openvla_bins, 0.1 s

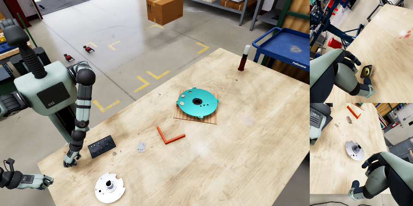R -477 357 824, 7 69 72, 98 -17 6, 22, tips 13 15 90, 14 64 92, 5 37 62, -8 34 55. L -449 333 1064, 7 69 72, 65 -58 49, 23, tips 13 -15 91, 13 -63 91, 5 -37 62, -9 -34 55. Base. Camera 983, -7 -69 -72

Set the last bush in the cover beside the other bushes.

128 128 128 128 128 128 71 128 128 128 128 128 128 128 128 128 128 128 128 128 130 130 128 128 128 71 128 128 128 128 128 128 128 128 128 128 128 128 128 128 128
